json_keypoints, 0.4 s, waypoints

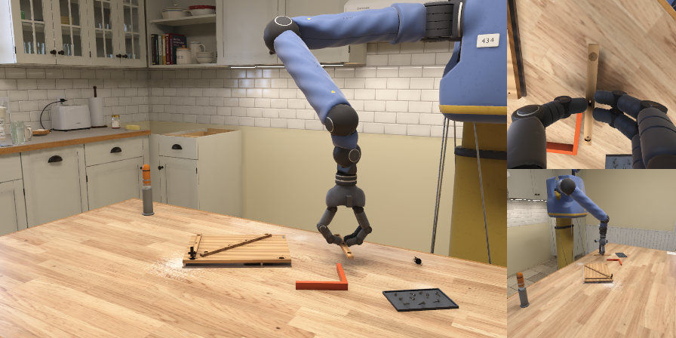R 637 -331 61, 0 0 -100, -57 82 0, 8, tips 0 -18 159, 15 13 160, -15 13 160. Base. Camera 1839 131 523, -83 -53 -19, -54 84 0
{"arm": {"points": [637.3, -331.2, 180.9, 645.0, -342.7, 60.9, 629.1, -319.8, 60.9], "thumb": [0.0, -17.7, 159.1], "index": [15.2, 12.7, 160.0], "middle": [-15.2, 12.7, 160.1]}, "base": [0.0, 0.0, 0.000]}

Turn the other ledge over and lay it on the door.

{"arm": {"points": [654.7, -481.1, 186.7, 660.3, -489.9, 66.7, 649.2, -473.3, 66.6], "thumb": [0.0, -12.7, 156.1], "index": [15.2, 9.3, 158.4], "middle": [-15.2, 9.3, 158.2]}}
